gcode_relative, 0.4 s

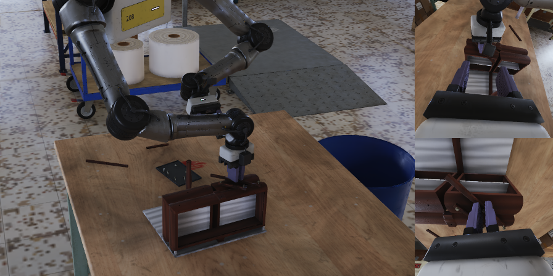R 483 -67 180, 0 0 -100, 28 96 0, 10. L 341 18 274, 80 -47 -36, -51 -86 0, 54. Base. Camera 1321 -1506 1174, -49 74 -46, 83 56 2

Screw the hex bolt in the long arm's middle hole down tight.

T1 G91 G1 X-0.6 Y0.2 Z0.0 A-0.2 B-0.4 C51.5 S9.9
